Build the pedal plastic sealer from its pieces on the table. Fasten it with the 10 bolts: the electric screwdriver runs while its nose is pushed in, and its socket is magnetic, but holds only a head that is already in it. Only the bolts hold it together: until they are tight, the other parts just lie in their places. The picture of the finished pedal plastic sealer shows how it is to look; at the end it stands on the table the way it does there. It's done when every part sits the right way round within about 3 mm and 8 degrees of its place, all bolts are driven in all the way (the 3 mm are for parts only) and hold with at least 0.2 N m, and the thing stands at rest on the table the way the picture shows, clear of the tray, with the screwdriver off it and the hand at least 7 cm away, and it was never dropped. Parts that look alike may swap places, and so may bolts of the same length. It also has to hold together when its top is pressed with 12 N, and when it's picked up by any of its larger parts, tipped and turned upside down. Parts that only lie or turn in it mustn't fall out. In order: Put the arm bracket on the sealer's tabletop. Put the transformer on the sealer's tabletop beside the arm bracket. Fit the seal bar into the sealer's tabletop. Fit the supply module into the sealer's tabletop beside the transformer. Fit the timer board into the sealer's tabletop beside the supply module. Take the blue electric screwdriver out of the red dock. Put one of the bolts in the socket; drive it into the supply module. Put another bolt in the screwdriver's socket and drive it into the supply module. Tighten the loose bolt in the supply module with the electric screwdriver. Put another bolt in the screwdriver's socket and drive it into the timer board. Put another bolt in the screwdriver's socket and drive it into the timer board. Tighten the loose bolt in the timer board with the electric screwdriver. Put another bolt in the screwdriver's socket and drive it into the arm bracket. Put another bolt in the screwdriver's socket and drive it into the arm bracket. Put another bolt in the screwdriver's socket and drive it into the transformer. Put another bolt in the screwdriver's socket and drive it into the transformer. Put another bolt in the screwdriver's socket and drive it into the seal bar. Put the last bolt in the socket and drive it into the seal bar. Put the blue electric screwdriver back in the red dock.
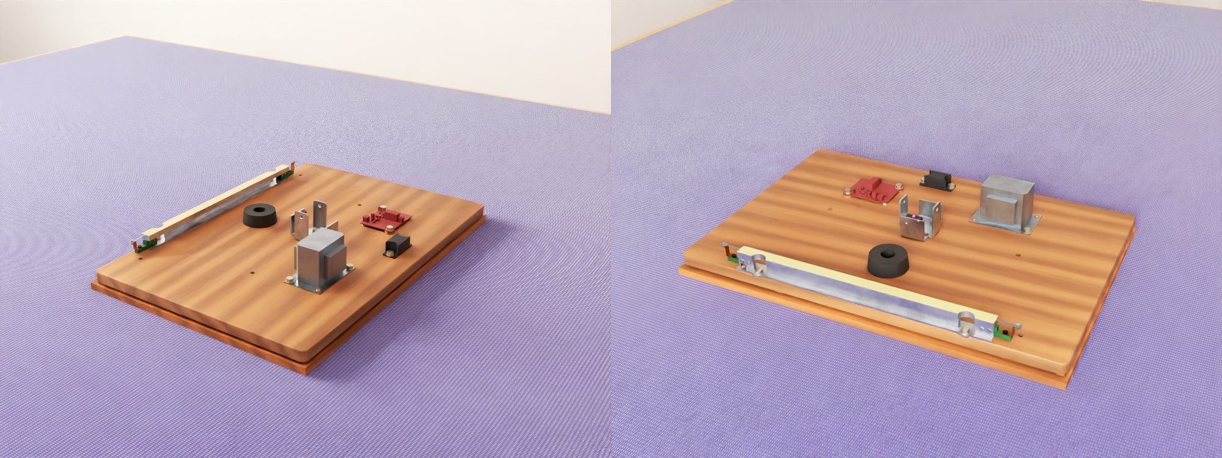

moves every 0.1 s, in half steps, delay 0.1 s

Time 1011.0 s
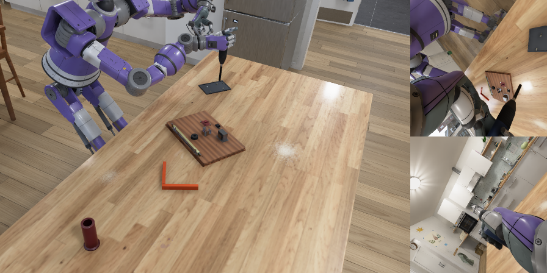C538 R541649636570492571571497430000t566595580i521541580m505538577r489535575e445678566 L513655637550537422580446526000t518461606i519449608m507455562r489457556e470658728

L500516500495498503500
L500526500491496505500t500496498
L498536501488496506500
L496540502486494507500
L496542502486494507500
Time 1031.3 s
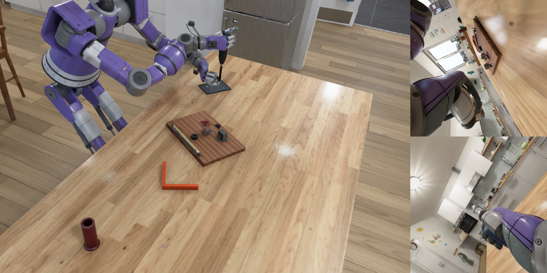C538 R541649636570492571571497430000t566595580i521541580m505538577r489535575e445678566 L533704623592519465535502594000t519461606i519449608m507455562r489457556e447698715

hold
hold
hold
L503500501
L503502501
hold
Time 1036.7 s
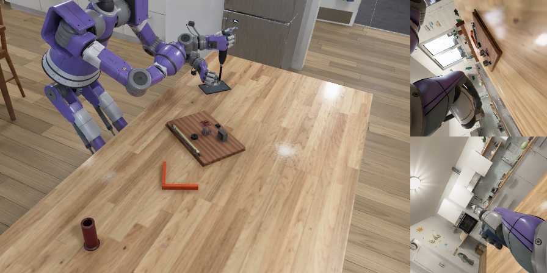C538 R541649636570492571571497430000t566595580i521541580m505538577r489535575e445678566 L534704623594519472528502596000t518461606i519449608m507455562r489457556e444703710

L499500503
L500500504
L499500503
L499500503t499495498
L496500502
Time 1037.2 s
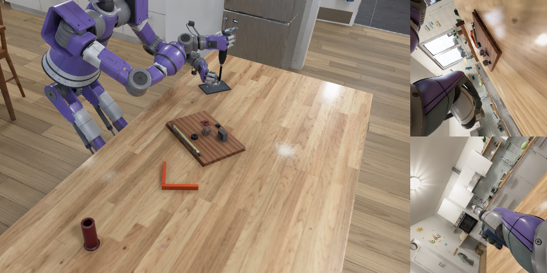C538 R541649636570492571571497430000t566595580i521541580m505538577r489535575e445678566 L534704623594519472528502596000t518461606i519449608m507455562r489457556e444703711

hold
L497498499
L496498497
hold
L498498496
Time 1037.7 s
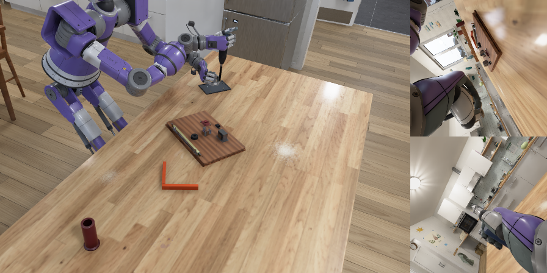C538 R541649636570492571571497430000t566595580i521541580m505538577r489535575e445678566 L533704623594519472528502596000t518461606i519448608m507455562r489457556e443703711

L500498496
hold
L501498497
L502498499t500495498
L503500501
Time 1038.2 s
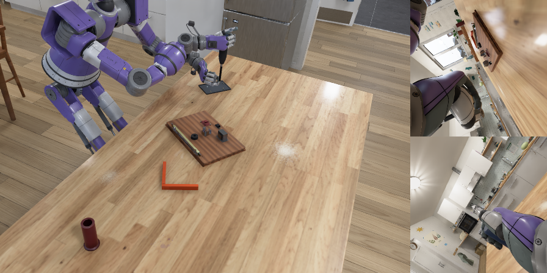C538 R541649636570493571571496430000t566595580i521541580m505538577r489535575e445678565 L533704623594519472528502596000t518461606i519448608m507455562r489457556e443703710

L503500501
L503498501
L501498502
L500498504
hold
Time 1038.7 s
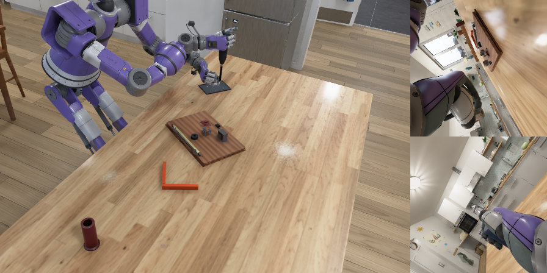C538 R541649636570493571571496430000t566595580i521541580m505538577r489535575e445678565 L534704623594519472528502596000t518461606i519448608m507455562r489457556e444703711

L499498503
L498498501
L497498499
hold
hold
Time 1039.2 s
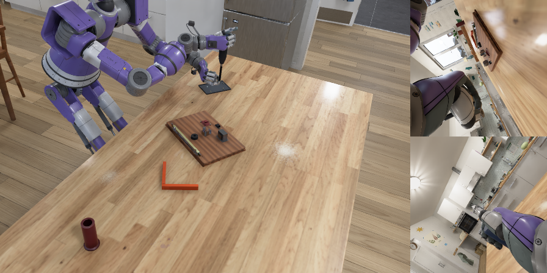C538 R541649636570493571571497430000t566595580i521541580m505538577r489535575e445678566 L533704623594519472528502596000t518461606i519448608m507455562r489457556e444703711

hold
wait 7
L497500499
L496504497
Lt501495497
hold
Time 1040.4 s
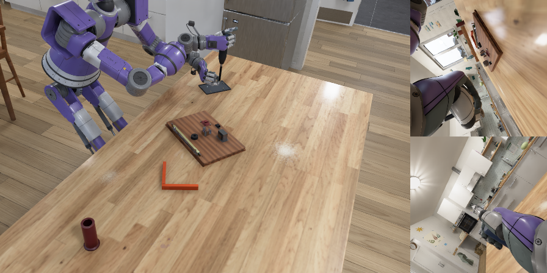C538 R541649636570493571571497430000t566595580i521541580m505538577r489535575e445678566 L533704623594519472528502596000t518461606i519448608m507455562r489457556e443703711

hold
hold
hold
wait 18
L499498498499506498500
L498500501500516500500e535454543
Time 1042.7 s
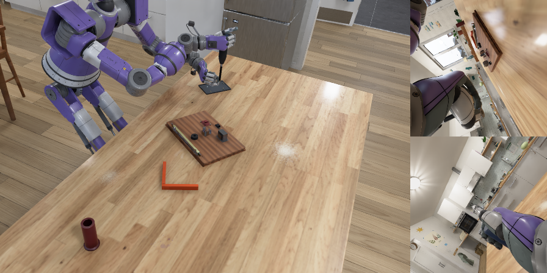C538 R541649636570492571571497430000t566595580i521541580m505538577r489535575e445678566 L533704623594519472529502596000t518461606i519448608m507455562r489457556e444702712

L500500504500522500500e551432555
L505500509500520500500
L504498507
L502496504
hold
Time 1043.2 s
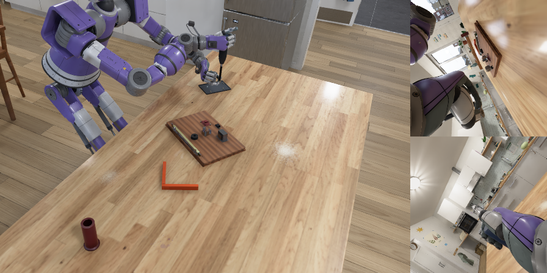C538 R541649636570492571571497430000t566595580i521541580m505538577r489535575e445678566 L533704623589519459541502591000t518461606i519448608m507455562r489457556e452691720

L500500500
L500502500
L502504499
hold
L500500500
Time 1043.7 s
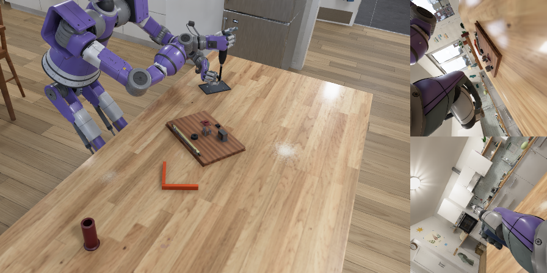C538 R541649636570492571571497430000t566595580i521541580m505538577r489535575e445678566 L533704623589519459541502591000t518461606i519448608m507455562r489457556e452692720

L498496501
L498494501
hold
L500500500
L498502501
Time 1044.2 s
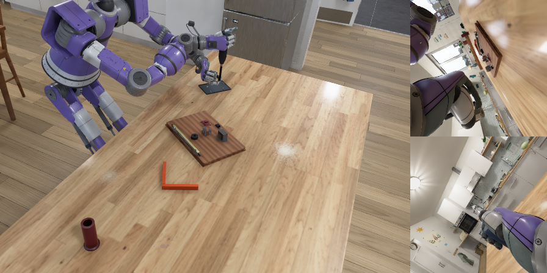C538 R541649636570492571571497430000t566595580i521541580m505538577r489535575e445678566 L533704624589519459541502591000t518461606i519448608m507455562r489457556e452691720

L497504499
L497502499
hold
L498498501
hold
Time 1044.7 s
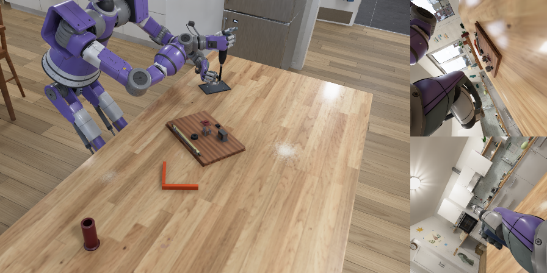C538 R541649636570492571571497430000t566595580i521541580m505538577r489535575e445678566 L533704623589519459541502591000t518461606i519448608m507455562r489457556e452691720

L500498500
hold
L502502499
L501504497
hold
hold
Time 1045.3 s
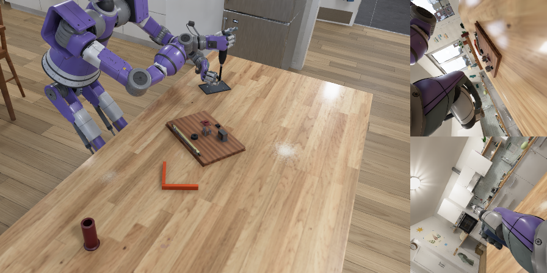C538 R541649636570492571571497430000t566595580i521541580m505538577r489535575e445678566 L533704623589519459541502591000t518461606i519448608m507455562r489457556e452692720

L500496500
L500494500
hold
hold
hold
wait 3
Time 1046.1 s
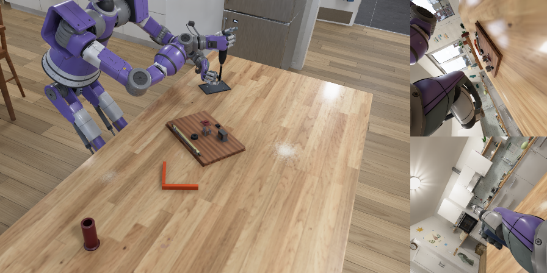C538 R541649636570492571571497430000t566595580i521541580m505538577r489535575e445678566 L533704623589519459541502591000t518461606i519448608m507455562r489457556e452691720

hold
hold
hold
hold
hold
hold
L498502501
L499504503
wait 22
L500502500500498500500e498504496
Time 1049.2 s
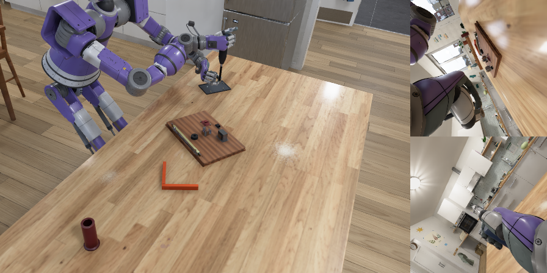C538 R541649636570492571571497430000t566595580i521541580m505538577r489535575e445678566 L533704623589519459541502591000t518461606i519448608m507455562r489457556e452691720

L499502498503490501500e493510495
L498498496500486500500e492514493
L498496496
L498498496
hold
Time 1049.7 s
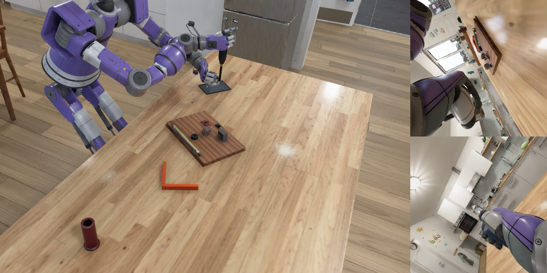C538 R541649636570492571571497430000t566595580i521541580m505538577r489535575e445678566 L533704623592519465535502594000t518461606i519448608m507455562r489457556e450694719

L501500497
L503498496
L504498498
L503500501
L502502504
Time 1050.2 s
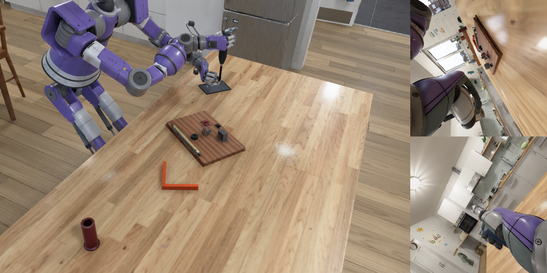C538 R541649636570492571571497430000t566595580i521541580m505538577r489535575e445678566 L534704623592519465535502594000t518461606i519448608m507455562r489457556e451694718

hold
L499498503
L497498504
L498500505
L497500504
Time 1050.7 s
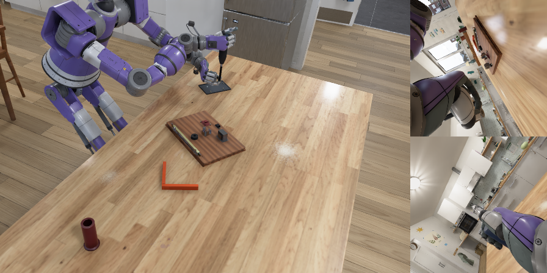C538 R541649636570492571571497430000t566595580i521541580m505538577r489535575e445678566 L534704624592519465535502594000t518461606i519448608m507455562r489457556e451693719

L496498502
hold
L497498499
hold
L496498497
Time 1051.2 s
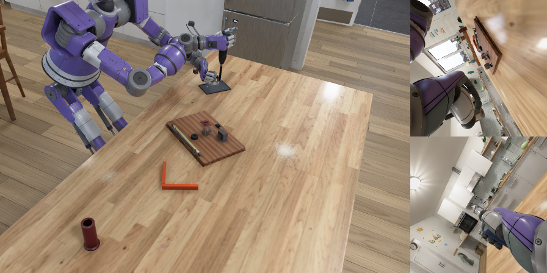C538 R541649636570492571571497430000t566595580i521541580m505538577r489535575e445678566 L533704624592519465535502594000t518461606i519448608m507455562r489457556e450693719

L498498496
hold
L501500497
L503500496
hold
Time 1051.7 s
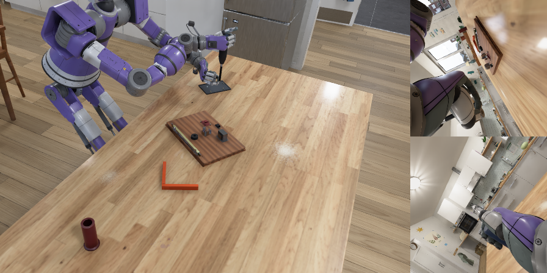C538 R541649636570492571571496430000t566595580i521540580m505538577r489535575e445678566 L533704623592519465535502594000t518461606i519448608m507455562r489457556e450694718

L502500499
L503500501
L504498503
L500498504
hold
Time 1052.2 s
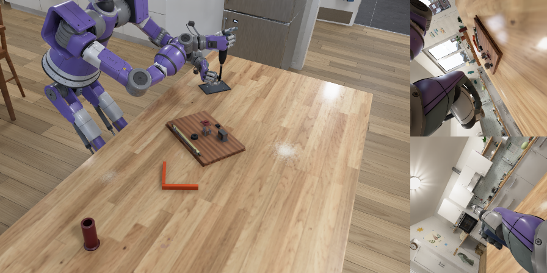C538 R541649636570492571571496430000t566595580i521541580m505538577r489535575e445678566 L533704623592519465535502594000t518461606i519448608m507455562r489457556e451693719

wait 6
L498500501
hold
hold
hold
hold
L499502498
L499504498
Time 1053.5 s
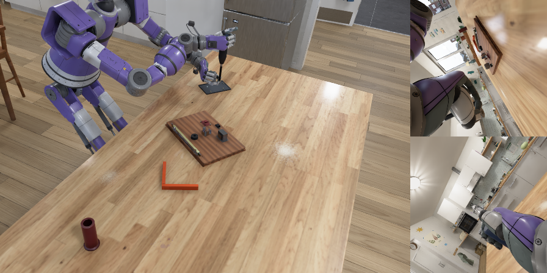C538 R541649636570492571571497430000t566595580i521541580m505538577r489535575e445678566 L533704623592519465535502594000t519461606i519449608m507455562r489457556e451693719

hold
Lt500495498
hold
hold
hold
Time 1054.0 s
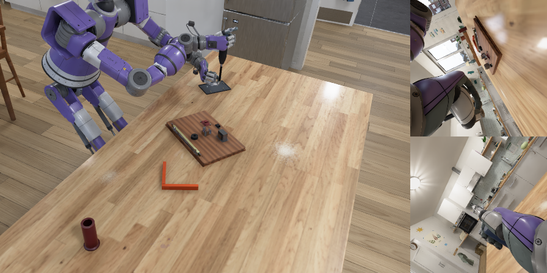C538 R541649636570492571571497430000t566595580i521541580m505538577r489535575e445678566 L533704623592519465535502594000t518461606i519448608m507455562r489457556e451693719

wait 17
L498498496500498500500
L499498494500484500500
L501498497500472500500
L502500504500476500500
L503498505
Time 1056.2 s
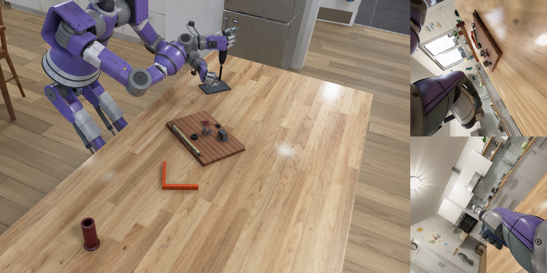C538 R541649635570492571571497430000t566595580i521541580m505538577r489535575e445678566 L533704623595519476524502597000t518461606i519449608m507455562r489457556e441706707

L502498504
hold
L499502498
L501504497
L501504497
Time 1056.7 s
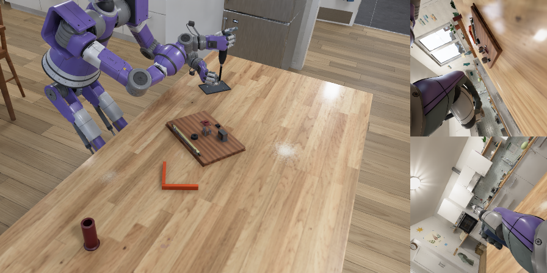C538 R541649636570492571571497430000t566595580i521541580m505538577r489535575e445678566 L534704623596519478522502598000t518461606i519448608m507455562r489457556e441706707

hold
L500498500
L500496500
hold
hold
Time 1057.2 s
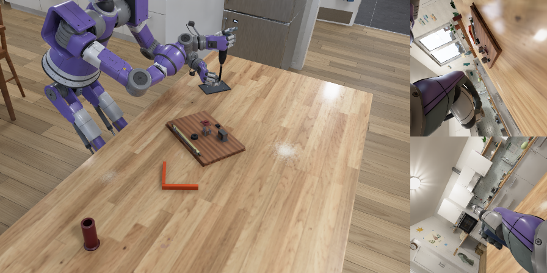C538 R541649636570492571571497430000t566595580i521541580m505538577r489535575e445678566 L534704623596519478522502598000t518461606i519448608m507455562r489457556e441706706

L499500503
L499502503
hold
L498502501
hold
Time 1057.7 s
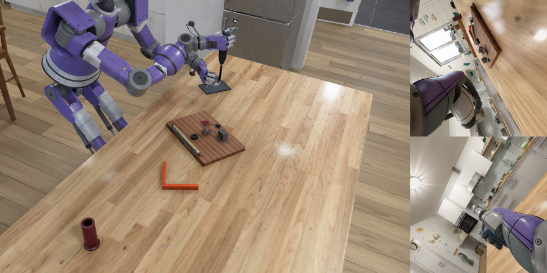C538 R541649636570492571571497430000t566595580i521541580m505538577r489535575e445678566 L534704624596519478522502598000t518461606i519448608m507455562r489457556e441706707

L500496500
hold
hold
L497502499
L497504499
hold
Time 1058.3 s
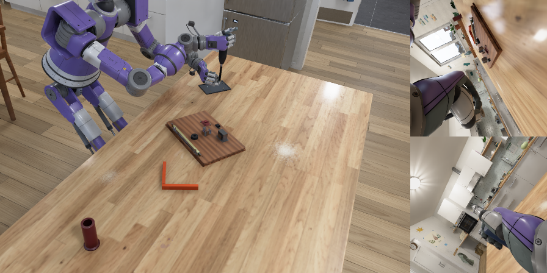C538 R541649636570492571571497430000t566595580i521541580m505538577r489535575e445678566 L534704624596519478522502598000t518461606i519448608m507455562r489457556e441706707

L498500501
L498496501
hold
hold
hold
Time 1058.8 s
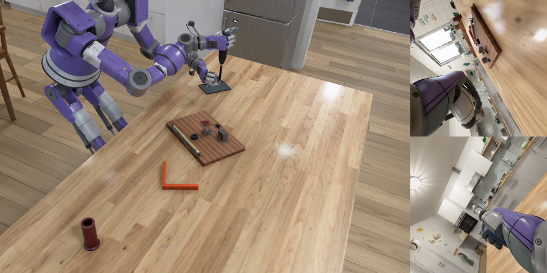C538 R541649636570492571571497430000t566595580i521541580m505538577r489535575e445678566 L533704624596519478522502598000t518461606i519448608m507455562r489457556e440706707

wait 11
L502502499
hold
hold
hold
hold
hold
hold
hold
hold
hold
Lt500495497
hold
hold
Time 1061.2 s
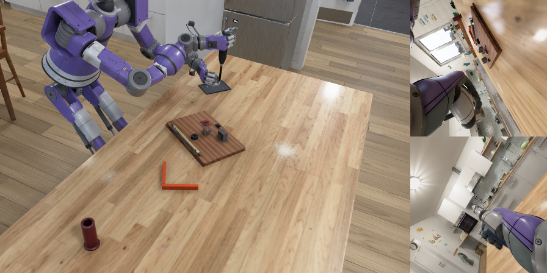C538 R541649636570492571571497430000t566595580i521541580m505538577r489535575e445678566 L534704623596519478522502598000t518461606i519448608m507455562r489457556e441706707

L499500498500494500500
L501498497500486500500
L500498500500486500500
L499498503500490500500
L499498503500498500500
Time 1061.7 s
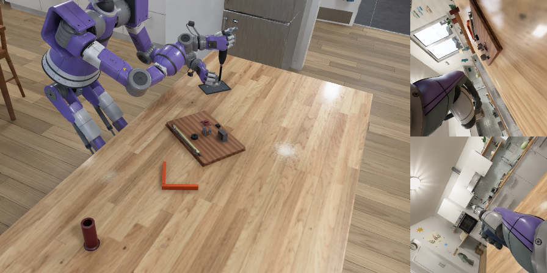C538 R541649635570492571571497430000t566595580i521541580m505538577r489535575e445678566 L534704624597519486514502599000t518461606i519449608m507455562r489457556e436711700

L498498501500504500500
L498498501500512500500
L497498499500516500500
L497498499500518500500
L500498500500516500500
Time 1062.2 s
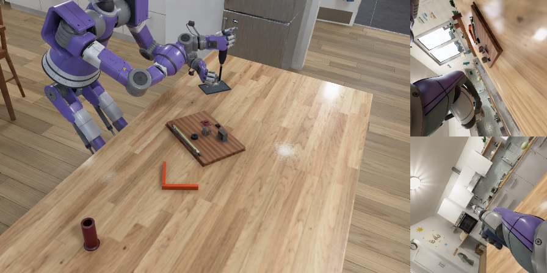C538 R541649636570493571571496430000t566595580i521540580m505538577r489535575e445678566 L533704623595519477523502597000t518461606i519449608m507455562r489457556e442705709

L501498502500512500500
L502498499500508500500
L502500499500502500500
L502498499500496500500
L502498499500490500500
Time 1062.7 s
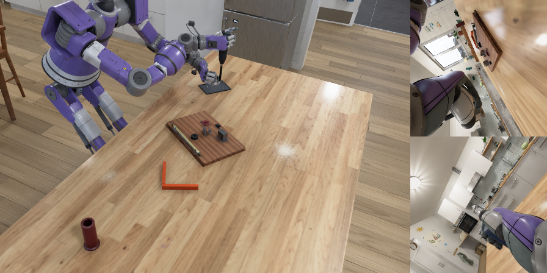C538 R541649636570493571571496430000t566595580i521540580m505538577r489535575e445678565 L534704623594519472528502596000t518461606i519449608m507455562r489457556e445701713

L502498499500486500500
hold
L498500501
hold
hold
